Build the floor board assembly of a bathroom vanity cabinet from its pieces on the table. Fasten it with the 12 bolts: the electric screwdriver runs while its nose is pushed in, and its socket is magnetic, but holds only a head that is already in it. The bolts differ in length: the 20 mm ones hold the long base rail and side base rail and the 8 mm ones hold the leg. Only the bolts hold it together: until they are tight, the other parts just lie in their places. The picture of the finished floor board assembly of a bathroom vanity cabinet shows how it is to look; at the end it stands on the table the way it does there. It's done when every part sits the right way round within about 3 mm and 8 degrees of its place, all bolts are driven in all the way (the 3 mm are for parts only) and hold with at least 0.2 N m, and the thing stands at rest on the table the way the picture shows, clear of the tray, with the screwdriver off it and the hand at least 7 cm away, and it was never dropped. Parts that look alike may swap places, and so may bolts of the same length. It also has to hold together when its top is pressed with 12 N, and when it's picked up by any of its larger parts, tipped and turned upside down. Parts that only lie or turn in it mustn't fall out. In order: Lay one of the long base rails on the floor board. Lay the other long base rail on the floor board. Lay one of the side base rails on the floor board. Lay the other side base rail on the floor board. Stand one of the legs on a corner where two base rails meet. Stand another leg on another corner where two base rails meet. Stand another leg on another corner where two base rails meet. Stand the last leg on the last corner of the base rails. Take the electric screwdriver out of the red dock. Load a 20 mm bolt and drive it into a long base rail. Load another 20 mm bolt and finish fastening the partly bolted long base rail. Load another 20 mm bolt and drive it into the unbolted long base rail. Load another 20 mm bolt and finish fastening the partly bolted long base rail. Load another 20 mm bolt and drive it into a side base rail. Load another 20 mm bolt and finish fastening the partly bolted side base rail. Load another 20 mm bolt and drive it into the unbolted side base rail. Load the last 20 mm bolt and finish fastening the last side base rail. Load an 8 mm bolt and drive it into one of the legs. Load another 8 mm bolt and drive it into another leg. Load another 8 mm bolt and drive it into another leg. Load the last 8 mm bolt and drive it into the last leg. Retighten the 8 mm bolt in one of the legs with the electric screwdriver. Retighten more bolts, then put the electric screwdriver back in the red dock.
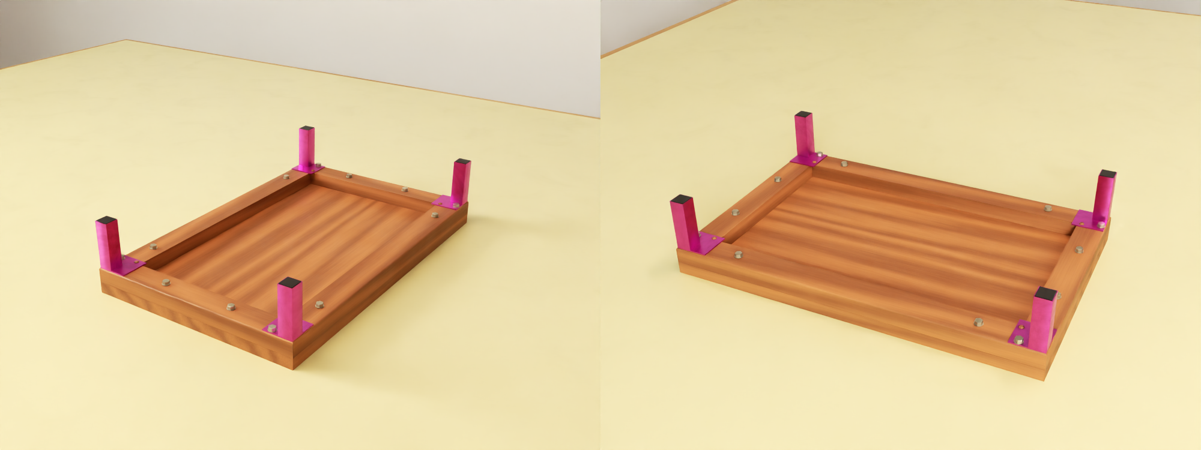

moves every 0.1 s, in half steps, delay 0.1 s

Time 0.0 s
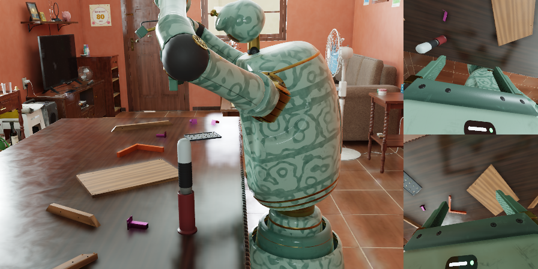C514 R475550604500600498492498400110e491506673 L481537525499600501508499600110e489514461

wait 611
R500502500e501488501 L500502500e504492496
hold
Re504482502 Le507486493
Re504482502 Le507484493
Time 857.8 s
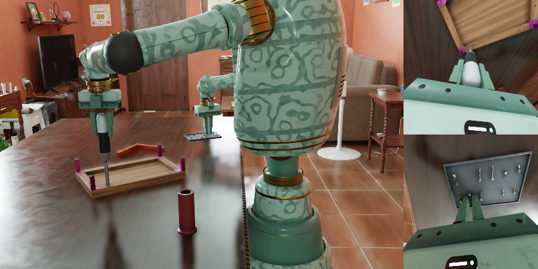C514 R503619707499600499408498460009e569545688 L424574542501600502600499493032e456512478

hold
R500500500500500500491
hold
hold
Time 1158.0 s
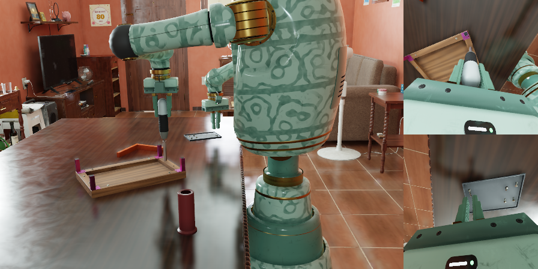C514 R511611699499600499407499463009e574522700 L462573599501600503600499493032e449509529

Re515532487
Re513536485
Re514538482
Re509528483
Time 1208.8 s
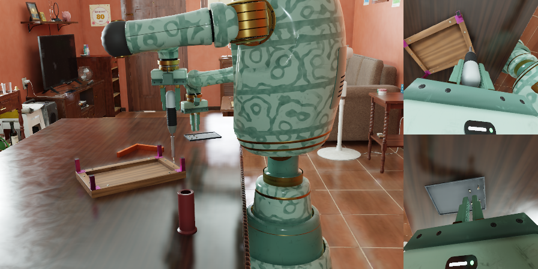C514 R488611694499600500407499463008e559543689 L471565585502600504600499493032e447506517

L502506493
L502508493
L500506497
L500504500
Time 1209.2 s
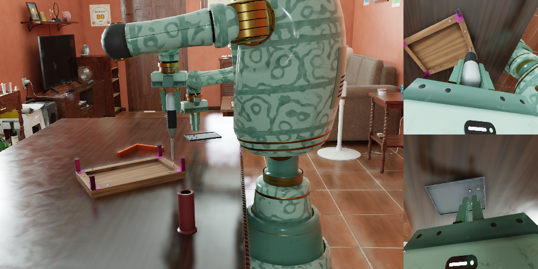C514 R488611694499600500407499463008e559543689 L471567584501600505600499492032e447508515

L501502499
L501502499
hold
hold
hold
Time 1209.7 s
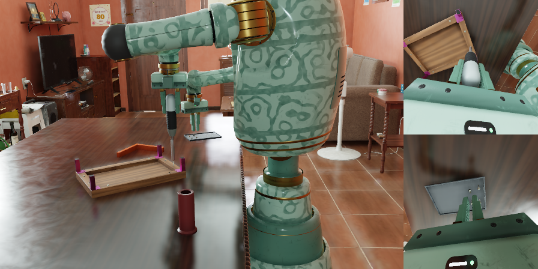C514 R488611694499600500407499463008e559543689 L471567584501600505600499492032e447508515

hold
hold
hold
hold
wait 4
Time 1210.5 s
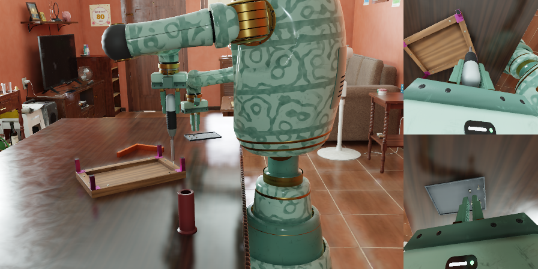C514 R488611694499600500407499463008e559543689 L471567584501600505600499492032e447508515

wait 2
L501498499
L503496497
L501498499
hold
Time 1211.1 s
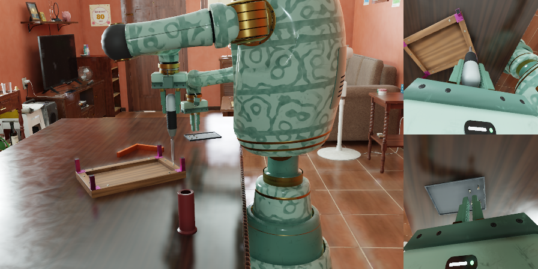C514 R488611694499600500407499463008e559543689 L471567584501600505600499492032e447508515

L499498499
hold
L500498497
L503498497
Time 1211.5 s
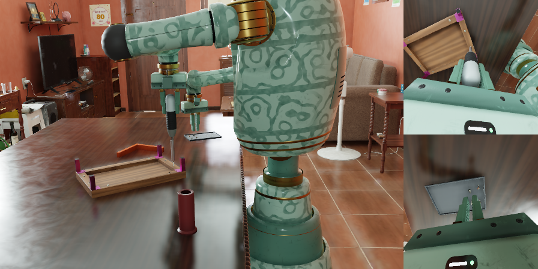C514 R488611694499600500407499463008e559543689 L471567584501600504600499492032e447508515

L504498499
L504498502
L501498504
hold
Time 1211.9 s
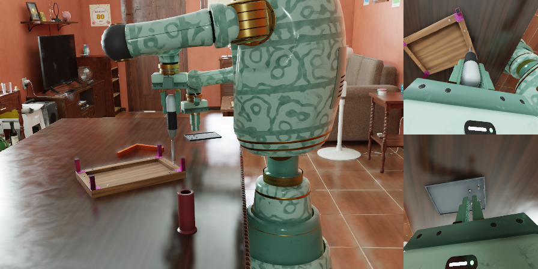C514 R488611694499600500407499463008e559543689 L471568584501600504600499492032e447508515

L499500499
hold
hold
hold
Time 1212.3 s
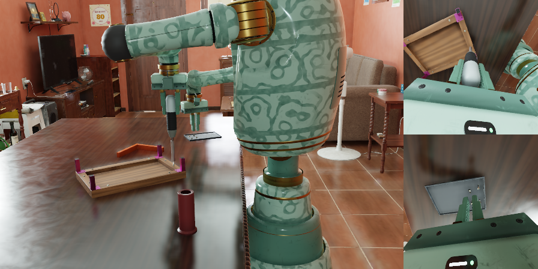C514 R488611694499600500407499463008e559543689 L471568584501600504600499492032e447508515

hold
hold
hold
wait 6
L500500500
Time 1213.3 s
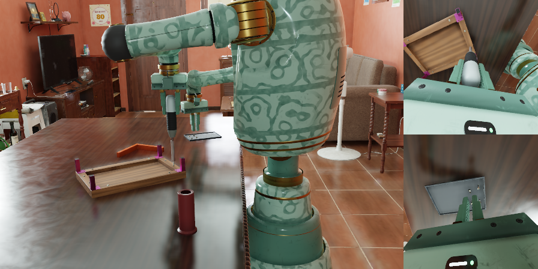C514 R488611694499600500407499463008e559543689 L471568584501600504600499492032e447508515

L500506500
L501510499
L501508499
L500508500
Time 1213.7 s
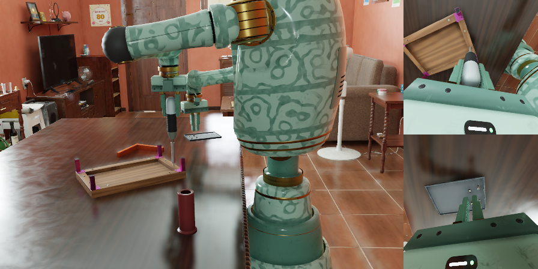C514 R488611694499600500407499463008e559543689 L471570584501600504600499492032e447510515

L500508500
L500510500
L500510500
hold
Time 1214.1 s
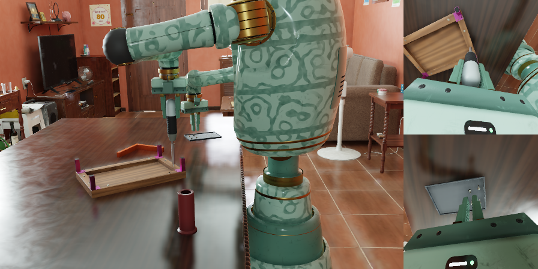C514 R489611694499600500407499463008e559543689 L471571584501600504600499492032e447511515

R500500500
hold
hold
Le497478503
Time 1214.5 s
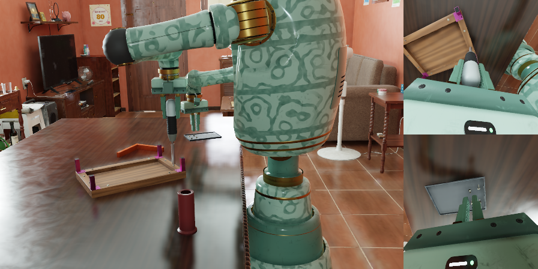C514 R489611694499600500407499463008e559543689 L471571584501600504600499492032e447511515

L500508500
hold
hold
L499508499
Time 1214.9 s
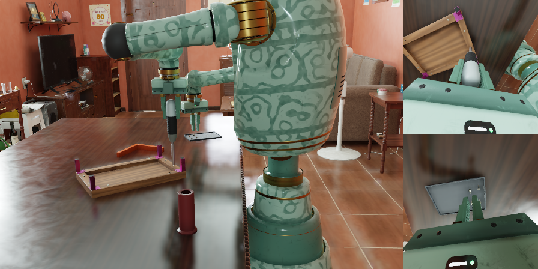C514 R489611694499600500407499463008e559543689 L471572584501600504600499492032e447508516

hold
hold
hold
L500508500
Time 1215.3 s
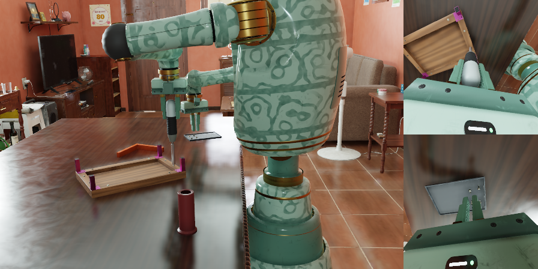C514 R489611694499600500407499463008e559543689 L471572584501600504600499492032e447508516

hold
hold
hold
hold
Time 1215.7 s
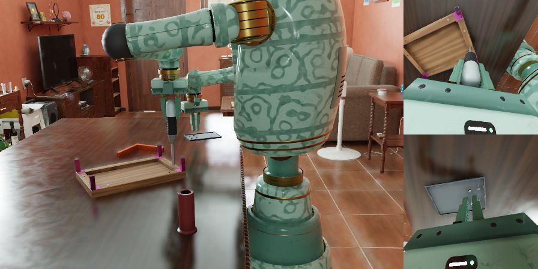C514 R489611694499600500407499463008e559543689 L471572584501600504600499492032e447508516

hold
L500508500
hold
hold
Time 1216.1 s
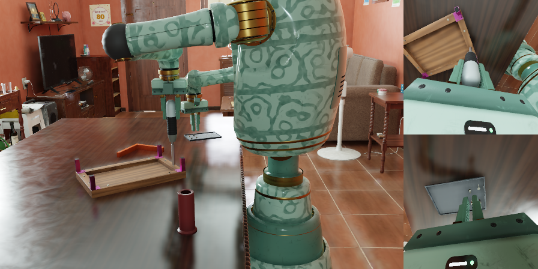C514 R489611694499600500407499463008e559543689 L471572584501600504600499492032e447508516

hold
L499508499
hold
hold
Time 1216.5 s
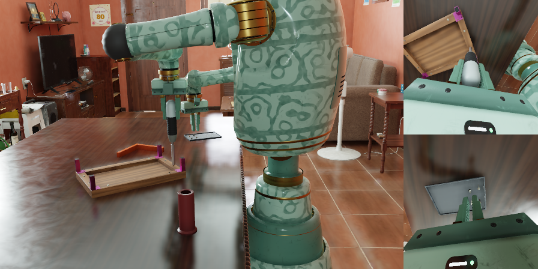C514 R489611694499600500407499463008e559543689 L471572584501600504600499492032e447508516

hold
L500508500
hold
hold
